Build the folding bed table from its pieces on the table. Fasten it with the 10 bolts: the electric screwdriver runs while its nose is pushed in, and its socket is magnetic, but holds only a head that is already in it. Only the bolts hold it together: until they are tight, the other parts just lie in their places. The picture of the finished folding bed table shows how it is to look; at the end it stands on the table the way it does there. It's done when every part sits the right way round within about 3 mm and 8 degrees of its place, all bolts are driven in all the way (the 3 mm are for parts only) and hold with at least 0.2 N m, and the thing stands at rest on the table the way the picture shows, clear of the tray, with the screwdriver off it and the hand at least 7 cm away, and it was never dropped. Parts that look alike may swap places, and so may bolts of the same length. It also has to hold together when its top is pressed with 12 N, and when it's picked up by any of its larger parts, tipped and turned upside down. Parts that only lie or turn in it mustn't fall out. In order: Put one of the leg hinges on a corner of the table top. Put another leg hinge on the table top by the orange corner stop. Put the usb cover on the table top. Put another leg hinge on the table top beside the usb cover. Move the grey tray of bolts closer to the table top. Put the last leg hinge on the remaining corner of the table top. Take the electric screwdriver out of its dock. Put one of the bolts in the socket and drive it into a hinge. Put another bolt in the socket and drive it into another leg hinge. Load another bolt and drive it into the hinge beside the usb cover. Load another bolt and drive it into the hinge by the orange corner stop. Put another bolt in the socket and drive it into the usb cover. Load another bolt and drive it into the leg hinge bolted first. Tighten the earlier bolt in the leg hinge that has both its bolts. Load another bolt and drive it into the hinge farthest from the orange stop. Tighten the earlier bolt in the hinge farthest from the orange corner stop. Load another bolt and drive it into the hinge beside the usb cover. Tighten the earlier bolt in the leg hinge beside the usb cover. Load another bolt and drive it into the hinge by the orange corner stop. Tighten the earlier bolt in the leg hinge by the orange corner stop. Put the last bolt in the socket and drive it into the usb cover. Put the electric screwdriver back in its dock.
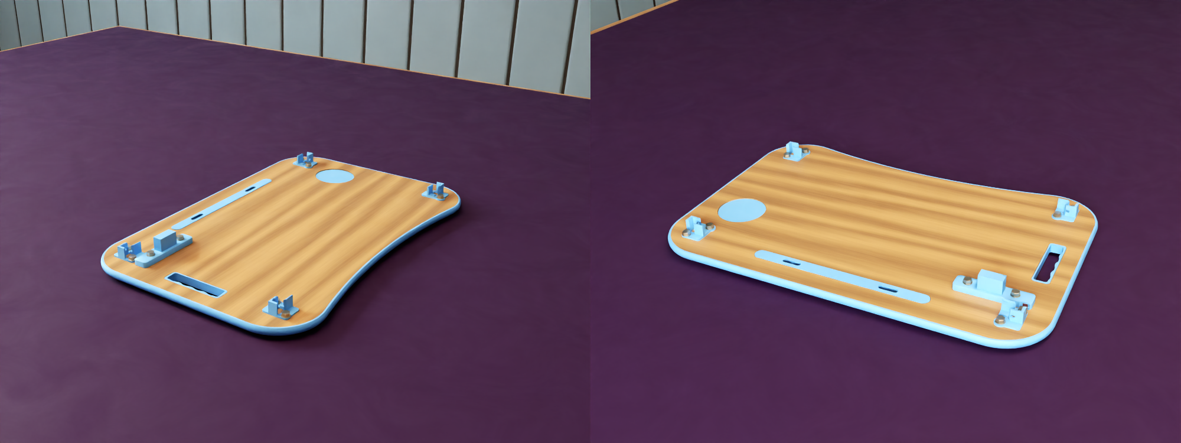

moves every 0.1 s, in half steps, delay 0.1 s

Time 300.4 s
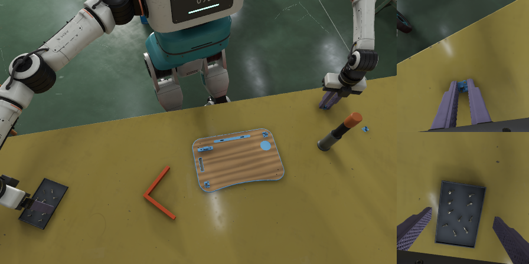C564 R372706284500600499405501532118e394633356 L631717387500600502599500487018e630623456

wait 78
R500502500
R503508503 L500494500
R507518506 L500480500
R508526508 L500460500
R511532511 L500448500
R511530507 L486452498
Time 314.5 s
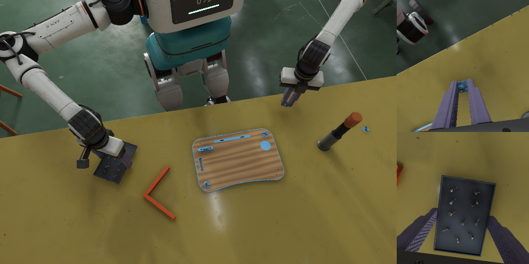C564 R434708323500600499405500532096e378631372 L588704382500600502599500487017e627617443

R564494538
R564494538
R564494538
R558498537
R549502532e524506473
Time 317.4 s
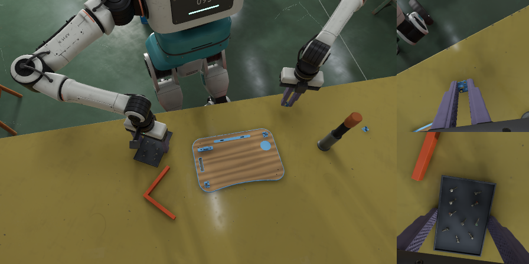C564 R462716340500600500405500532096e391637360 L588705382500600502599500487017e627616443

hold
hold
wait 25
R500502500500500500514
R500502500500500500510
hold
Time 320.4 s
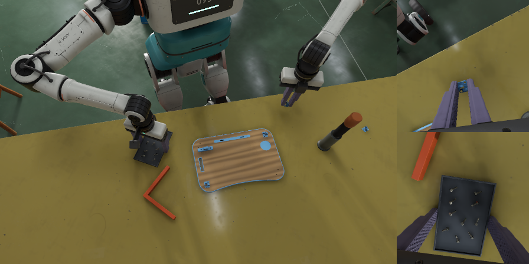C564 R462716340500600500405500532096e391637359 L588705382500600502599500487017e627616443

hold
R498502501
hold
hold
R499496502
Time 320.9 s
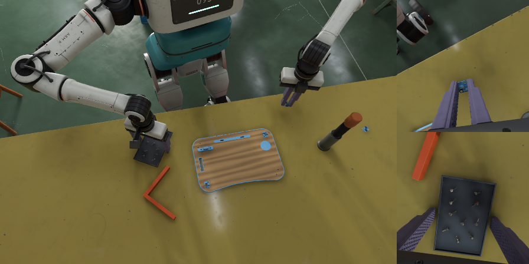C564 R462716340500600500405500532106e391638359 L588705382500600502599500487017e627616443

R499490502
R500478500
R500470500
R500466500
R500468500
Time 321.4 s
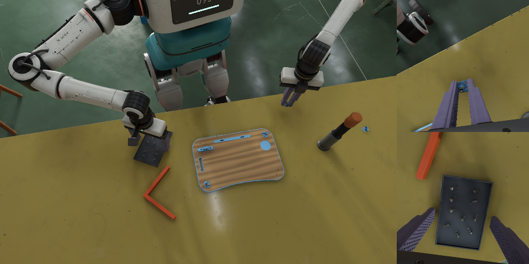C564 R462711341500600500405501532106e390636360 L588705382500600502599500487017e627616443

R498478499
R500488500
R500494500
hold
hold
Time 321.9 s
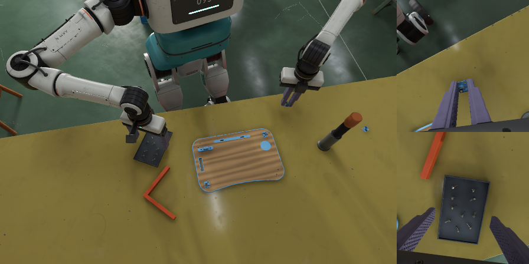C564 R462707340500600500405500532106e390635360 L588705382500600502599500487017e627616443

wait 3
B500500499
R493500502500502500500 L497500495500502500500 B500500489
R479500507500506500500 L486500482500506500500 B500500473
R460502512500510500500 L471500468500510500500 B500500456
R451502515500512500500 L464498461500512500500 B500500445
R460500517500510498500 L470498468498512500500 B500500443
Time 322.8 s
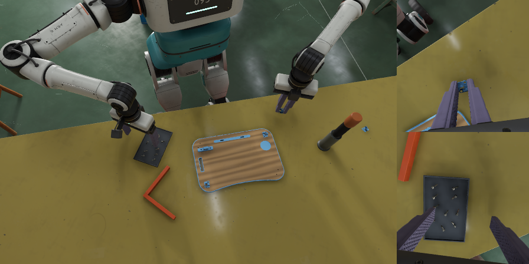C564 R450707345500600500410500543106e380634372 L580705372500600502597500476017e624616428

R480498511500506500500 L482500483498506500500 B500500450
R504500500500500500500 L504502502498498500500 B500500465
R527500484500494500500 L525500520500492500500 B500500483
R541500474500488502500 L541500530500488502500
R541498475500488502500 L541500530500488502500
